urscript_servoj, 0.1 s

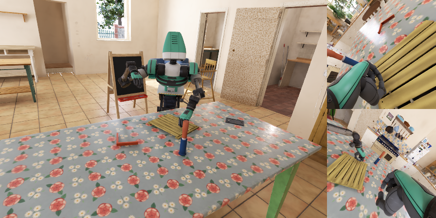R joints 53 54 -11 113 75 -79 -1, 552 -241 1009, 21 14 -97, 79 55 25, 1, tips 18 35 106, 18 59 108, 6 44 74, -10 40 66, -21 39 59. L joints 69 9 -28 54 39 -68 -24, 723 110 793, 3 6 -100, -78 62 1, 0, tips 18 -40 105, 19 -53 107, 6 -45 63, -11 -43 56, -22 -41 51. Torso joints 169. Base. Camera 1931 0 1424, -92 -3 -38, -6 100 6
servoj([0.9248, 0.9484, -0.1898, 1.9744, 1.3109, -1.3736, -0.0185]) # right
rq_move(251) # right
set_thumb([0.018, 0.035, 0.106]) # right
set_index([0.018, 0.059, 0.108]) # right
set_middle([0.006, 0.044, 0.074]) # right
set_ring([-0.010, 0.040, 0.066]) # right
set_little([-0.021, 0.039, 0.059]) # right
servoj([1.2007, 0.1602, -0.4822, 0.9395, 0.6881, -1.1954, -0.4276]) # left
rq_move(255) # left
set_thumb([0.018, -0.040, 0.105]) # left
set_index([0.019, -0.053, 0.107]) # left
set_middle([0.006, -0.045, 0.063]) # left
set_ring([-0.011, -0.043, 0.056]) # left
set_little([-0.022, -0.041, 0.051]) # left
set_torso([0.169])
set_base([0.000, 0.000, 0.0000])

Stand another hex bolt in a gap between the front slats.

set_thumb([0.018, 0.034, 0.106]) # right
set_ring([-0.010, 0.041, 0.065]) # right
servoj([1.2147, 0.1470, -0.4856, 0.9121, 0.6882, -1.1877, -0.4362]) # left
set_thumb([0.019, -0.045, 0.103]) # left
set_index([0.020, -0.049, 0.105]) # left
set_middle([0.006, -0.045, 0.064]) # left
set_ring([-0.010, -0.043, 0.056]) # left
set_little([-0.022, -0.042, 0.051]) # left
